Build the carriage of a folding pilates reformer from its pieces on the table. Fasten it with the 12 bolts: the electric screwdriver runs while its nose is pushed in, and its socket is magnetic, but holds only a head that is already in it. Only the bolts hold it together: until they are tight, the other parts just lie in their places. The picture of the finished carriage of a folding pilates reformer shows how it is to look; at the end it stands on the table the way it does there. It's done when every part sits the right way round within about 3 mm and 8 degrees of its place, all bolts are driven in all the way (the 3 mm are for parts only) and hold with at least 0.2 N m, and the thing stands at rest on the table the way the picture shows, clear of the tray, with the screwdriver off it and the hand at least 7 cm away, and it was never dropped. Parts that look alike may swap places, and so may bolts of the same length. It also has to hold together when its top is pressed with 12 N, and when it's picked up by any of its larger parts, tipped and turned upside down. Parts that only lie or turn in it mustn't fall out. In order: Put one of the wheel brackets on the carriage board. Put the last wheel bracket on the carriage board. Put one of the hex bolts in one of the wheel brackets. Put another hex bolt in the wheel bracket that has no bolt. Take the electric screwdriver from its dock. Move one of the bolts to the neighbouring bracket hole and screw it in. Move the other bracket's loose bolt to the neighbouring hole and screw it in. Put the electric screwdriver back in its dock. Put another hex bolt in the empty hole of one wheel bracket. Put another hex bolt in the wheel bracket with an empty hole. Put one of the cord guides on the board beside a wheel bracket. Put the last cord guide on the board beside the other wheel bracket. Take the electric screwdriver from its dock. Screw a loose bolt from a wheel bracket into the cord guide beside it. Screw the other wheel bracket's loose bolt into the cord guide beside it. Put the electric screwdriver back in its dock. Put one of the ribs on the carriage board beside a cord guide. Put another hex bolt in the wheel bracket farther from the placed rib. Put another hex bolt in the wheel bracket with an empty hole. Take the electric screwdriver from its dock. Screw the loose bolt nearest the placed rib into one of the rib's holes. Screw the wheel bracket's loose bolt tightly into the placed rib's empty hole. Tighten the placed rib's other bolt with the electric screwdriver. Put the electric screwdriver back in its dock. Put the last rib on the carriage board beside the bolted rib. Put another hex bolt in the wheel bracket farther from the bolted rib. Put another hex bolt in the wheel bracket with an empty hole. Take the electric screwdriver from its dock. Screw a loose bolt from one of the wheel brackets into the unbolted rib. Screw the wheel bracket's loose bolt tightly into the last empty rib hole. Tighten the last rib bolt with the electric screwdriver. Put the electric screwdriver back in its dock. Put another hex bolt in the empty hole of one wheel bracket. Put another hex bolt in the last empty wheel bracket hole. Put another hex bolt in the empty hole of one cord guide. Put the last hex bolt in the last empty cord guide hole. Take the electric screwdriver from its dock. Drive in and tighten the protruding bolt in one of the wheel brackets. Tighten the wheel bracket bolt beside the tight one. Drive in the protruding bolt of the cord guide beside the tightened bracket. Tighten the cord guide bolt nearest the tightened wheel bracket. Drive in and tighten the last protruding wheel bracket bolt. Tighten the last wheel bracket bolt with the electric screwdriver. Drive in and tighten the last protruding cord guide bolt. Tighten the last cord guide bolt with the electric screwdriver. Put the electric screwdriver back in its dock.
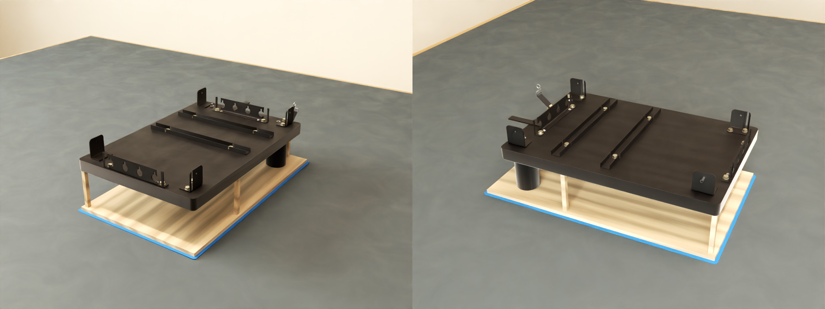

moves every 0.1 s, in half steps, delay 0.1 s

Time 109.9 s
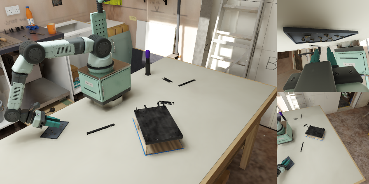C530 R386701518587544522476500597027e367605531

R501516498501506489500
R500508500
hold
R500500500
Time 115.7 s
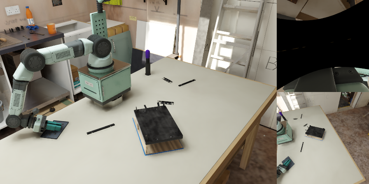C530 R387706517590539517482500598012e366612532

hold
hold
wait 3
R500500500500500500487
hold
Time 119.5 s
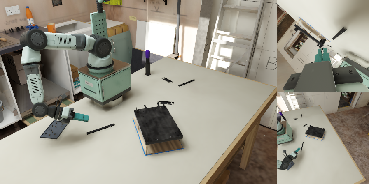C530 R438682503588544517453578541006e375585529

R598482473432466510500
R601484472430464513500
R600488474433462517500
R597488475436458519500
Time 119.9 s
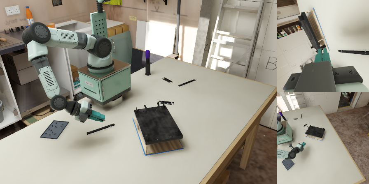C530 R459679498579559515442580486006e382578526

R598488478439454523500
R601488480440452524500
R599488483444452526500
R597488484450452527500
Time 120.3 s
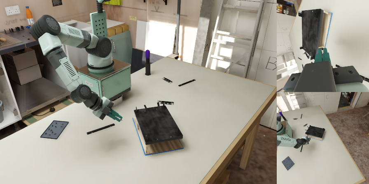C530 R480677494563577511445553436006e400568519

R598488485456452528500
R598492489461452528500
R599492492464452530500
R598492494471456532500
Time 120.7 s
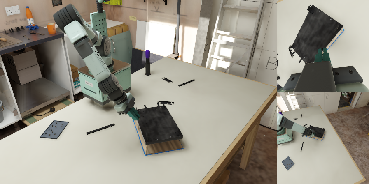C530 R500675492542590506465522409006e432557516

R604492495476460530500
R602494498481466529500
R600498502485474526500
R597502503491488525500
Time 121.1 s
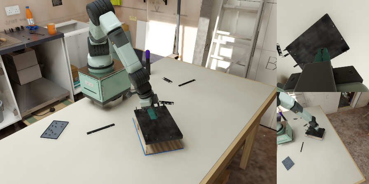C530 R519674491524597502483506402006e465554524

R588510504495498520500
R575518506496500516500
R554526503496500511500
R531530502499500506500
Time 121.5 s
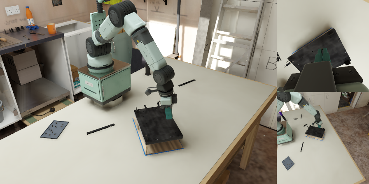C530 R536678492512599499483501401006e484560529

R513526501500500504500
R504512500
R502504501
hold
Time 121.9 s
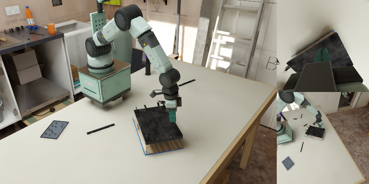C530 R537681493510599499483500401006e487563529

hold
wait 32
R498500492
R497502480
R496504466
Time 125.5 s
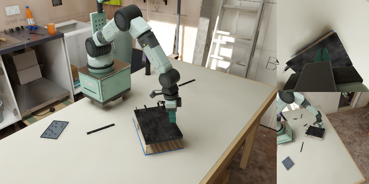C530 R536681491510599499483500401006e486564528

R495504456
R495514460
R500528472
R502534485
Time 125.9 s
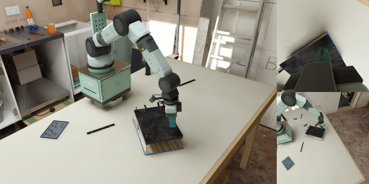C530 R536685483510599499483501401006e486569523

R502530492
R503518499
R502510501
R500506500
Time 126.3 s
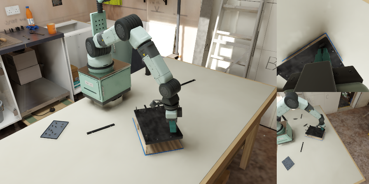C530 R536688482510599499483500401006e487572522

R500504500
R500502500
R500502500
hold
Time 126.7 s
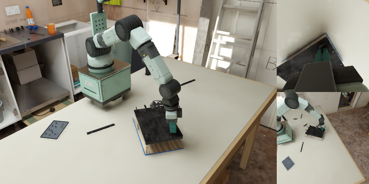C530 R536689482510599499483500401006e487573522

R500502500
hold
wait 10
R502500501
R504502500
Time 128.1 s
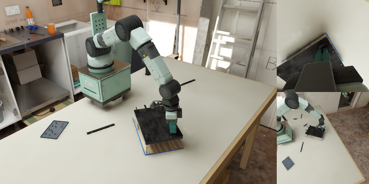C530 R536689482510599499483500401006e487573522

hold
R502504501
R500504500
R500504500
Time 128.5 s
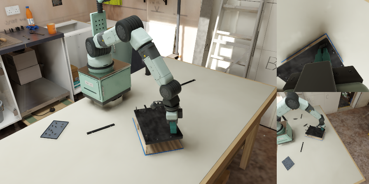C530 R537690482510599499483500401006e488574522

hold
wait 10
R498500499
R498502499
hold
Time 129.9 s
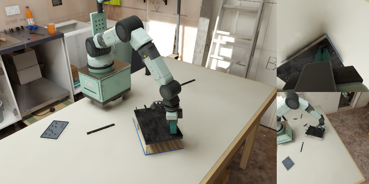C530 R537690482510599499483500401006e488574522

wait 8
R500500500500500500514
R500500500500500500506
hold
hold
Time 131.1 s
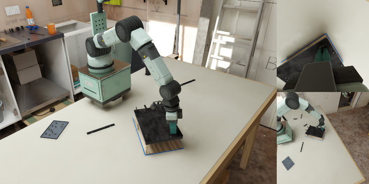C530 R537690482510599499483501401012e488574521

hold
hold
R500496500
R500490500
R499484502
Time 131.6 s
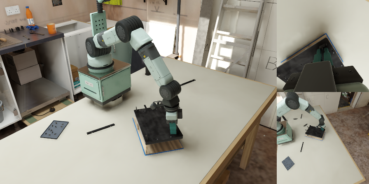C530 R537690482510599499483500401012e487573522

R497480501
R496476500500500500518
R496478500
R498482499
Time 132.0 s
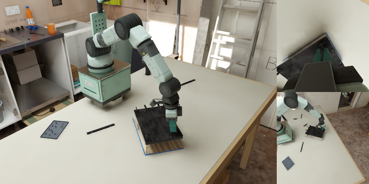C530 R536685482510599499483500401026e486570523

R500490500
hold
hold
hold
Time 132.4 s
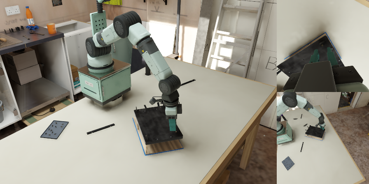C530 R536683482510599499483500401030e486569523

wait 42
R500498500
R495486501501500503500
R485470503503502506500
R458462501506502513500
R426464504510504519500
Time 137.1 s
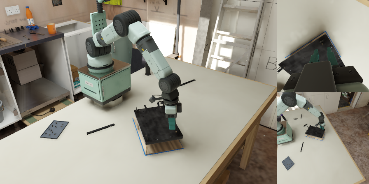C530 R534679483507600500483501402030e484566525

R405474506513506526500
R397484508514506531500
R396492510515506534500
R404496512517506535503
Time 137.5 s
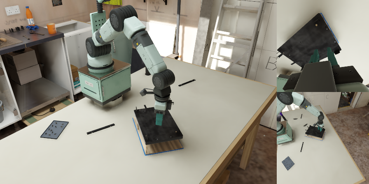C530 R514674483488599509478506403030e481562525

R404498512516506537500
R410500513514506536500
R411500514514506536495
R415500516514506536500
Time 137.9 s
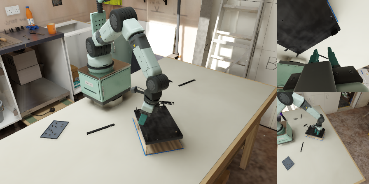C530 R494674486465592520472510405033e482565524

R414502518514504536500
R417502517514504536500
R416502519514506536500
R417502520511506536500
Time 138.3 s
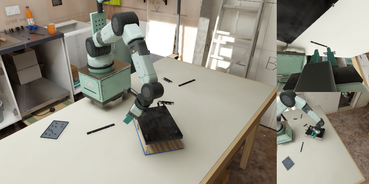C530 R476674489444577530465511407028e484570521

R413504524511504536500
R413504524510504535500
R406504527511504536500
R406506532511504536500
